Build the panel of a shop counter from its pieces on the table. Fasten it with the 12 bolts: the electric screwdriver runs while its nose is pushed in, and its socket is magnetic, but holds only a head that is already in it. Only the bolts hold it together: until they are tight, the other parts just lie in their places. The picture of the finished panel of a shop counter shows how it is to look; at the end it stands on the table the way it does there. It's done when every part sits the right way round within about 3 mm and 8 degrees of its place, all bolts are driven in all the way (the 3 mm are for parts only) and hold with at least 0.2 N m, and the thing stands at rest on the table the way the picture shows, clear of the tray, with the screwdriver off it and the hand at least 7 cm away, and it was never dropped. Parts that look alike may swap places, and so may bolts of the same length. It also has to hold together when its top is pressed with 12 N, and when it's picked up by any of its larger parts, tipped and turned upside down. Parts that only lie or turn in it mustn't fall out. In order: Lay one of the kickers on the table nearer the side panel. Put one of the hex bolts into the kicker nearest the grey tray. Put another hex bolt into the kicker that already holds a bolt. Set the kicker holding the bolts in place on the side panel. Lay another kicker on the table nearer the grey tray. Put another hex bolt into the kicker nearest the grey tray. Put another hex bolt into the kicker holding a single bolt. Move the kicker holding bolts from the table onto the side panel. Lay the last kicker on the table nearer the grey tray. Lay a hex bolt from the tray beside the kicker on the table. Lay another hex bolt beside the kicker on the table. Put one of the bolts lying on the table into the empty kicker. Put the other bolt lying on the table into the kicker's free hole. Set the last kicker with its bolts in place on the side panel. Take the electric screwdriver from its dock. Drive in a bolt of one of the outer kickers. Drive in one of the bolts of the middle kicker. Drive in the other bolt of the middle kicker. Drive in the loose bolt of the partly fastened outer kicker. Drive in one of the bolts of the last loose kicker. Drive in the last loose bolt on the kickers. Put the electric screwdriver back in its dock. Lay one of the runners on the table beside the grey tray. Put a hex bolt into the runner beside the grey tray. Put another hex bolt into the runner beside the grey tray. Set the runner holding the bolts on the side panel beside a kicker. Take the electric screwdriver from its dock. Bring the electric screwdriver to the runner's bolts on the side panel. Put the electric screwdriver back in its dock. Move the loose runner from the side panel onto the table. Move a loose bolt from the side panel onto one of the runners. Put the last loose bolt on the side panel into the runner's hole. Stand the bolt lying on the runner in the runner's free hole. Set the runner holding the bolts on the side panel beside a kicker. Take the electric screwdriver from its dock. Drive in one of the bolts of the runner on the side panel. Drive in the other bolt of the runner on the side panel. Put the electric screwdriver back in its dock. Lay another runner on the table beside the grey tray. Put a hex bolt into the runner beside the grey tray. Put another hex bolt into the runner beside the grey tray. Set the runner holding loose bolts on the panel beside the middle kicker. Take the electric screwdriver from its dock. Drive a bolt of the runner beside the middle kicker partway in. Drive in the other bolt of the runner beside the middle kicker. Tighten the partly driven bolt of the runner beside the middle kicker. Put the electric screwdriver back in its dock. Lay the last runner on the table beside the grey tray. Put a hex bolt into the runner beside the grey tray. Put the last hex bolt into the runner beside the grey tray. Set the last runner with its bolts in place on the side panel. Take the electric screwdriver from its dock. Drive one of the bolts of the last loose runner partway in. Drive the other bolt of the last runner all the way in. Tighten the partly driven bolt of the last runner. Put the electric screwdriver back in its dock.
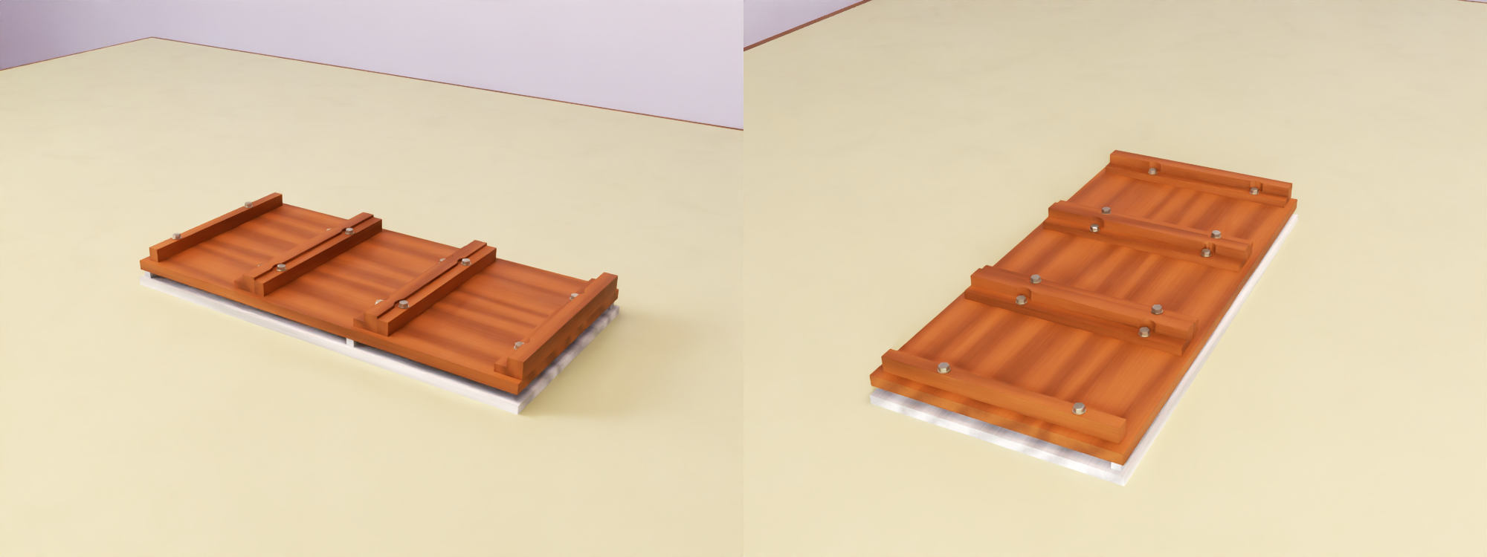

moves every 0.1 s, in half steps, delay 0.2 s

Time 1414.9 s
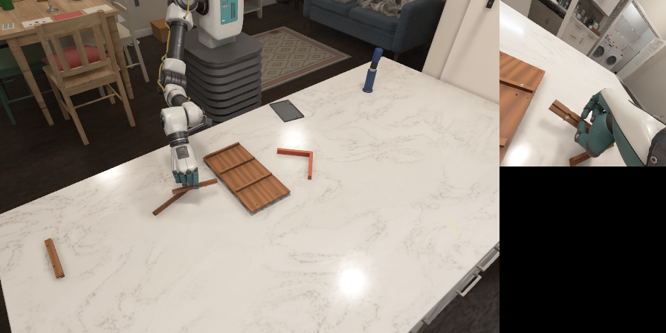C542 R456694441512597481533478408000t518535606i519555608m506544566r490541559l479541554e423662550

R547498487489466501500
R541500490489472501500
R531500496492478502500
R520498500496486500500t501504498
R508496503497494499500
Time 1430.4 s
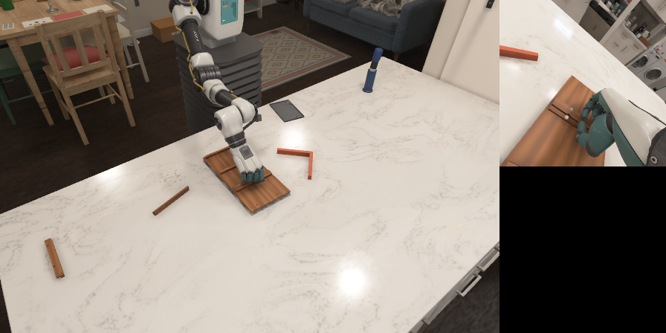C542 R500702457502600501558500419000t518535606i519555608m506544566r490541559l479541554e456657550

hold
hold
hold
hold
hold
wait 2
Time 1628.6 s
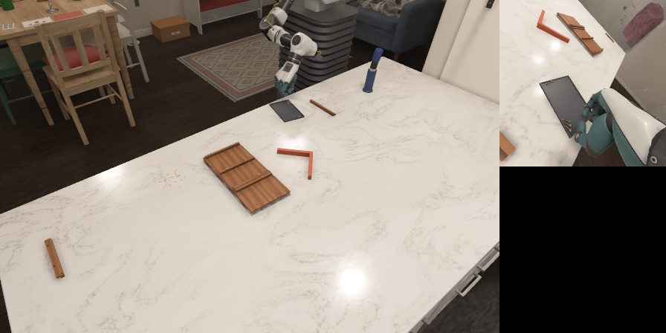C542 R537698586500600501437501422001t518535606i519559608m506543574r490540566l479539560e523658681

R506518495503478496500
R508524494505472496500
R510526493505470496500
R510526493505474496500
R507526497503480496500
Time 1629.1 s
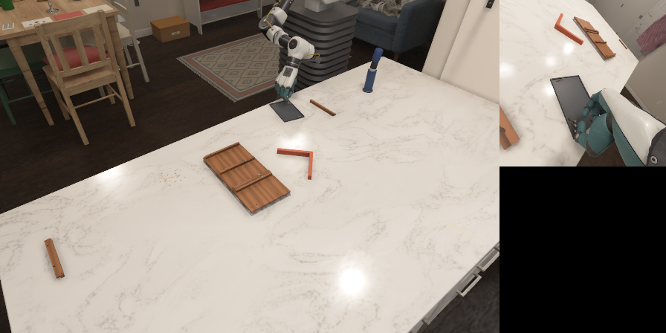C542 R538703584501600505452505412001t518535606i519559608m506543574r490540566l479539560e522658682

R504520500501488497500
R504514503
R504508503
hold
R502502504
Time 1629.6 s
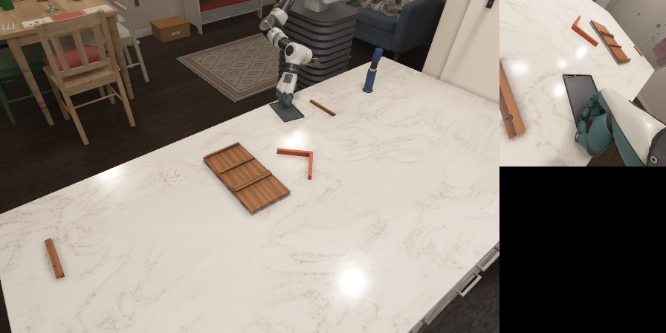C542 R540708584503600507461507408000t518536606i519559608m506543574r490540566l479539560e524660682

Rt500501501i500497500
Rt500503501i500495500
Ri500495500
Ri501495499
Rt500500501
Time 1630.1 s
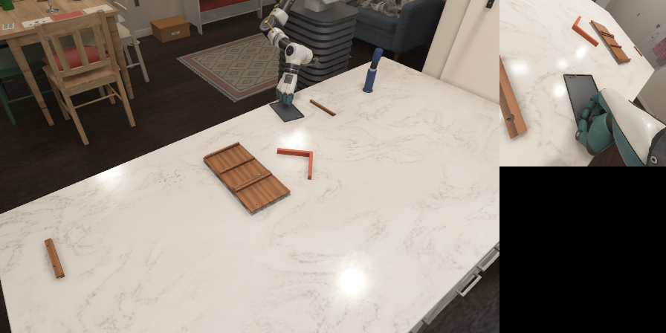C542 R540709584503600507461507408000t518539605i519555608m506543574r490540566l479539560e524660682

Rt500497501i500499499
Rt500499500i500497498m500501499r500500499l500500499
Rm500500497r500500497l500500497
Rt500501500m500500497
Rm500500497r500500497l501500497
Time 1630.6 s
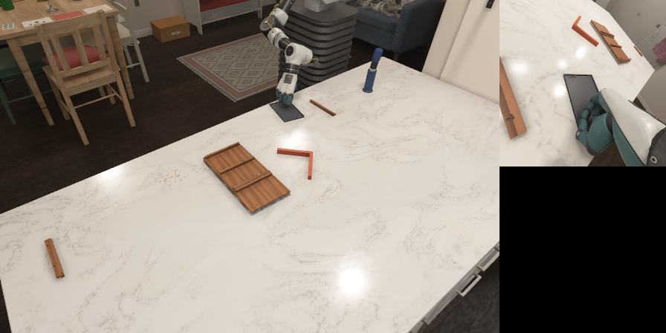C542 R540709584503600507461507408000t518539604i519553608m506543573r490540565l479539559e524660682

Rm500500497r500500497l501501498
Rm500500497r500500497l500501498
Rm500500497r500501498l500501498
Rr500501498
Rm500501498
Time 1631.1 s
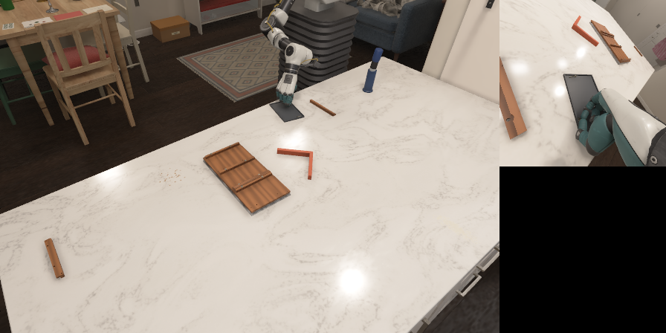C542 R540709584503600507461507408000t518539604i519553608m506544568r490541560l479540554e524660682

Rr500501499
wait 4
R500496504t500500501
R500494504
R499492503m500500501
R501490502t500501500
R501488502
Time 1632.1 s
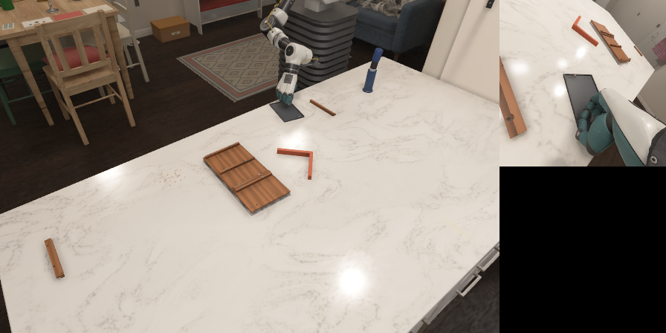C542 R540709584503600507461507408000t518539605i519552607m506544566r490541559l479540554e523660682

R501488502r500500501
Rl500500501
R501494502
hold
hold
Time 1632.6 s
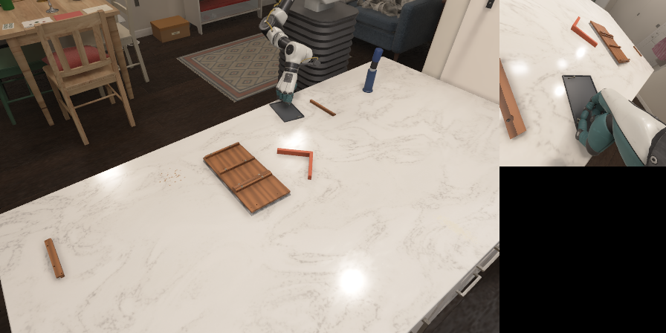C542 R540707584503600507461507408000t518539605i519552607m506544567r490541560l479540555e523659682

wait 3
Rm500499501
hold
Rm500500501
hold
hold
Ri500499500
R502492504
R502488504501498502500m500500501r500500501l500500501
R507482501499494503500
R514478498498488505500t500500501m500500502r500499502l500499501
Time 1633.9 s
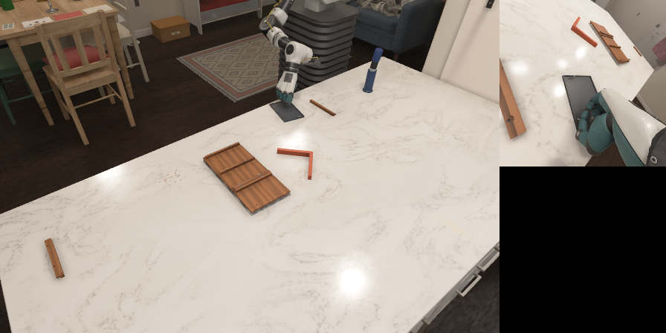C542 R540707584503600507461507408000t518539606i519552608m506544568r490541560l479540555e523659682

R525476493498480510500l500499501
R537480489500474513500m500500502
R546486490499470516500r500500501l500500501
R549490491497466517500
R548490489497464517500m500500501
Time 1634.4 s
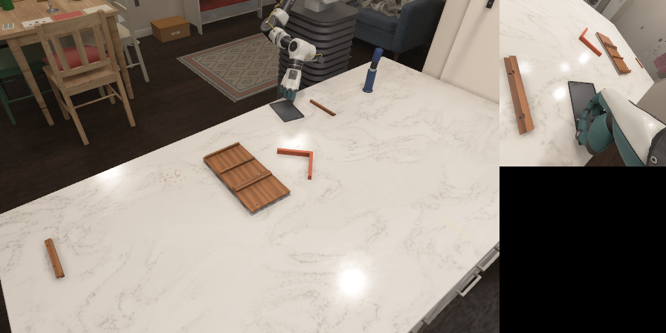C542 R545703582494600506475504403000t518538606i519552608m506544570r490540563l478539556e529662680

R547488487497464517500l501500501
R549488486497464517500r500500501
R553490486498464519500
R555490485498464519500
R553490486497464517500
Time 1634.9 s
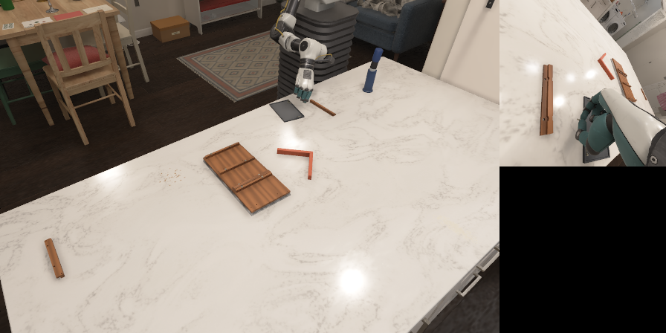C542 R558701578477597499508501400000t518538606i519552608m507543571r490541564l479539558e540666678

R550490488497464517500
R546492490497464517500
R546494490497464517500
R548494489497464517500m500500501
R546492490497466517500
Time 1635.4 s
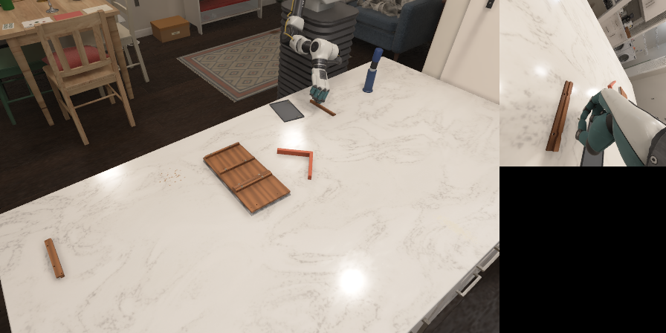C542 R568700574466593489535502406000t518538607i519552608m507543571r490541564l479539558e552669676

R542490491498470514500
R531490495498478510500
R519492498499486507500
R509494500
hold
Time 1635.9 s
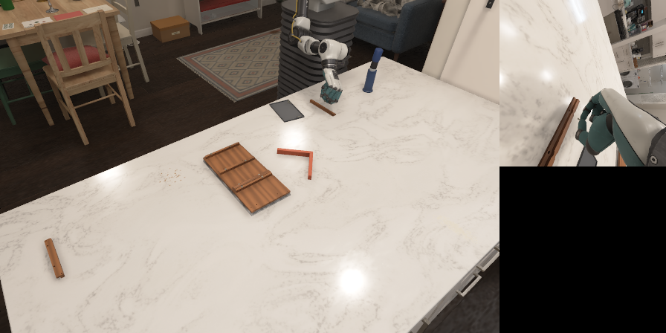C542 R578698571458588478557506418000t518538607i519552608m507543572r490541564l479539558e559669674

R501496502500500500500
hold
hold
R499496503
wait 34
R501496502498498501500
R501496502497498504500
R502500504493500510500
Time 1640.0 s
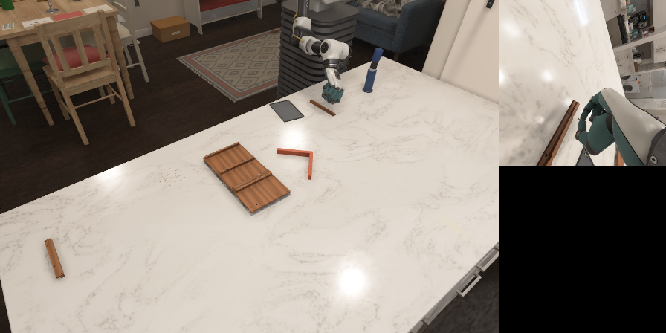C542 R578698571458588477558507419000t518538607i519552608m507543572r490541564l479539558e560669674

R504504503488500517500
R507510501484498523500
R509512500480498529500
R509512500477498531500
R509512500476498533500
